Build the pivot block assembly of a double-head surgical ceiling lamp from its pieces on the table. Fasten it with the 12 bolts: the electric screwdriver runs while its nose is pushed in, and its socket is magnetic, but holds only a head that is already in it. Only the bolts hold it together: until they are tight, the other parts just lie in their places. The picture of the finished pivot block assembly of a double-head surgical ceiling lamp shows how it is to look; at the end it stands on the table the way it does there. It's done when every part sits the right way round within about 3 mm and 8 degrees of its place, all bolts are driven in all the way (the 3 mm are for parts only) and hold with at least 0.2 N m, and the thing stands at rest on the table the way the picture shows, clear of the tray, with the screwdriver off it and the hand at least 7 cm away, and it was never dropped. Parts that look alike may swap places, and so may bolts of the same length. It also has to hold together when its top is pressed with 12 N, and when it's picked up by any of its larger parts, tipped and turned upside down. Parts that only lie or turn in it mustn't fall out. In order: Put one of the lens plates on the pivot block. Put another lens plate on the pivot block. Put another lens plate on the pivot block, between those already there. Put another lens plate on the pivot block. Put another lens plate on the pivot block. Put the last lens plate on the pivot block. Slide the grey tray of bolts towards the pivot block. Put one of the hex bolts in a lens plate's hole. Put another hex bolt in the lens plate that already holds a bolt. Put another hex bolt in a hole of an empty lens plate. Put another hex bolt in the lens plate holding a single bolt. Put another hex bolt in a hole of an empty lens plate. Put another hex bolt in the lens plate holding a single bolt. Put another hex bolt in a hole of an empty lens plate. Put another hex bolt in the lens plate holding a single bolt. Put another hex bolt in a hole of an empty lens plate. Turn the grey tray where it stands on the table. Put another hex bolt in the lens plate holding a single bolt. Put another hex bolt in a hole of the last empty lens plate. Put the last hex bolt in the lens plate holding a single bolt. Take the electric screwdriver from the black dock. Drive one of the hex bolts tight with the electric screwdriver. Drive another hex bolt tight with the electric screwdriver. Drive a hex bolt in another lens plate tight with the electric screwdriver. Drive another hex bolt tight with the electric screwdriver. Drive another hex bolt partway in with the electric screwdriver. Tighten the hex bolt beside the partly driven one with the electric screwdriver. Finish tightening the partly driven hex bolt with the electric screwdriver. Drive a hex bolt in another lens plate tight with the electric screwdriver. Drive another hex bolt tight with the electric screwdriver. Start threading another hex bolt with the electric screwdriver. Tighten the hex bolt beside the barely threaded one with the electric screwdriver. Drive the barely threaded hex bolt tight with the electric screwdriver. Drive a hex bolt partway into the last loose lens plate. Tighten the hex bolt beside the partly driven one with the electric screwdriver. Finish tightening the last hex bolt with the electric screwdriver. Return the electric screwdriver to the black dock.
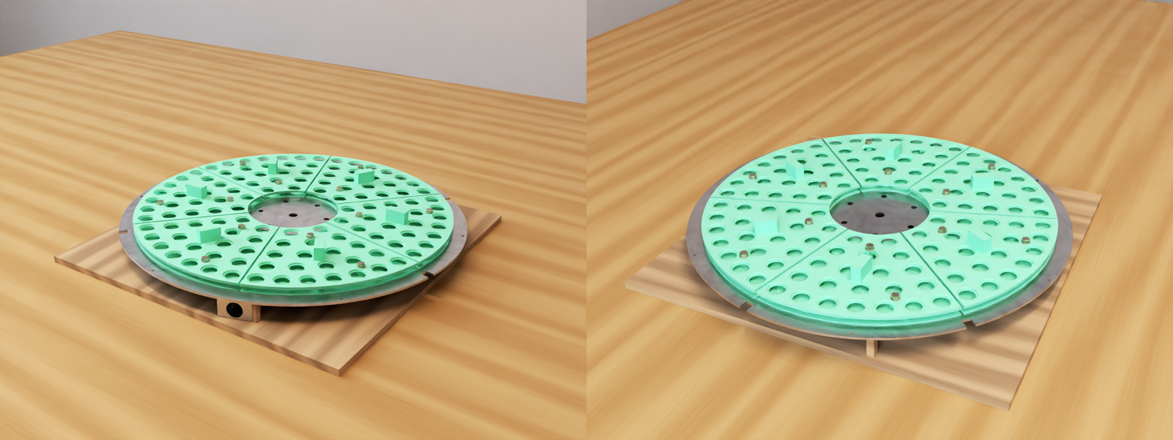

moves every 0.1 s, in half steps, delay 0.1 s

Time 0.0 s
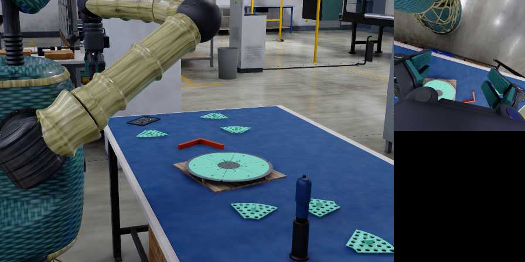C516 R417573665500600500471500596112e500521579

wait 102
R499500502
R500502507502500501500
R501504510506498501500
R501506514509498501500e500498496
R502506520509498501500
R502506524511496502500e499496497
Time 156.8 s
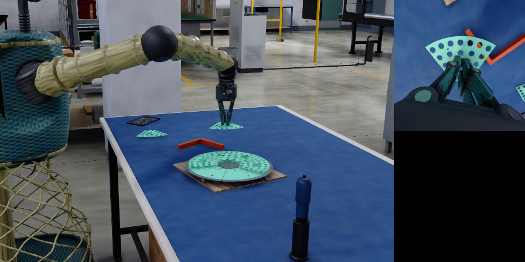C516 R530635761500600501402500520007e466547660

R505498395499494502500e464518422
R505500395498494499500
R505500395498494499500
R504498396499494502500e459522430
R506498397499494502500
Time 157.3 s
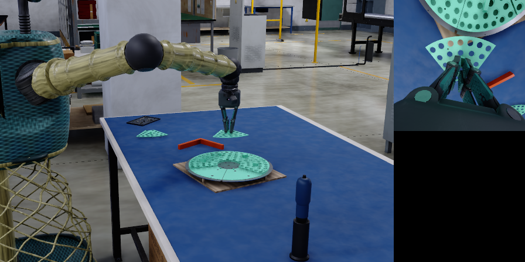C516 R531635732500600501401500515007e455552639

R507498396498494499500
R505498395498494499500e455528437
R503498395498494499500
R504500396497494501500
R504500396499494502500
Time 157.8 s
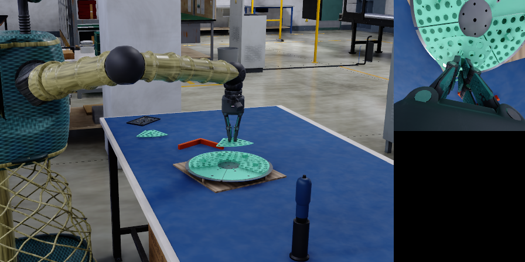C516 R533635703500600500400500509007e443559622

R504498396500494500500e457532450
R503500398498494499500
R505504404498494499500
R505510415497496501500
R503514430497496501500
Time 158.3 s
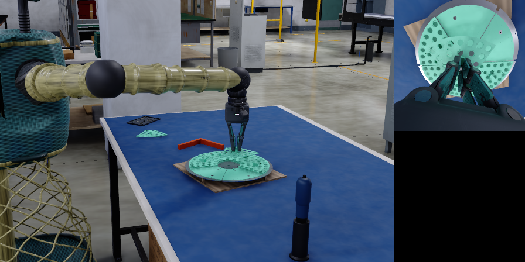C516 R534636675500600501400500503007e432567610

R502518448
R500522463498498499500
R500524477e492520491
R500526488
R499524497
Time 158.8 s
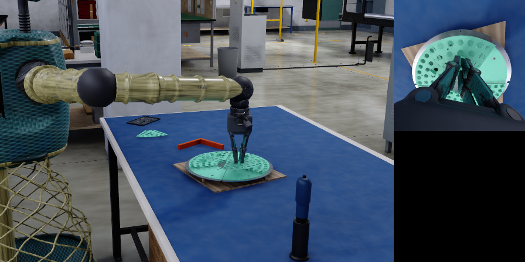C516 R535642663500600500400500501007e429571607

R498516503
R498510503
R498504503
hold
R499500502
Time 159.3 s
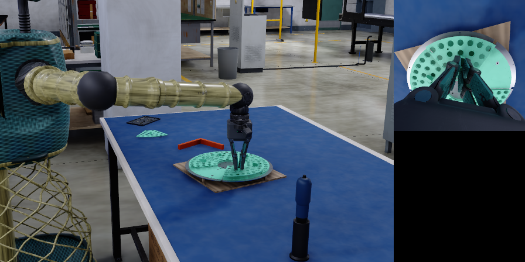C516 R535646663500600500400500501007e429572608

hold
hold
hold
hold
hold
